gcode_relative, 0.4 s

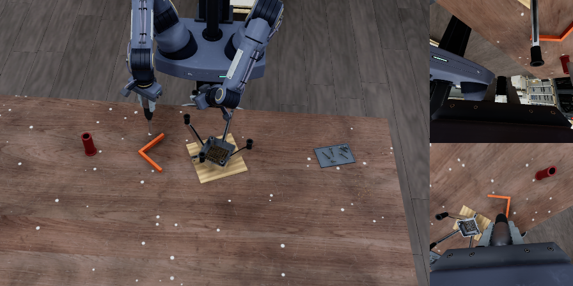R 489 -198 310, 0 0 -100, -50 -87 0, 31. L 368 -36 238, -55 -54 -64, 71 -71 0, 19. Base. Camera 1621 86 1661, -59 -2 -81, -7 100 2

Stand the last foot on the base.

T1 G91 G1 X0.0 Y1.8 Z0.3 A-0.1 B0.1 C0.0 S0.0
T2 G91 G1 X0.0 Y1.6 Z0.1 A0.0 B0.0 C0.0 S0.0
M100 (base) -0.8 96.1 0.0
